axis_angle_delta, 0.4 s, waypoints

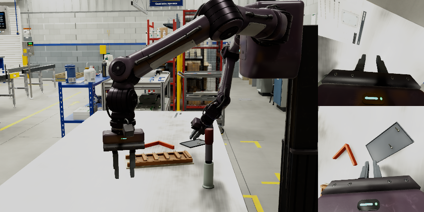R 319 -418 822, 49 -41 -77, -87 -28 -40, 11. L 520 483 976, 0 0 -100, 97 26 0, 31. Base. Camera 342 1362 1336, 9 -98 -19, -100 -9 -1

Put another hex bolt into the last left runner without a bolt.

right position: -4.4 -7.1 -1.0; rotation: -0.80 0.33 0.50 27.4
base: 0.0 0.0 0.0
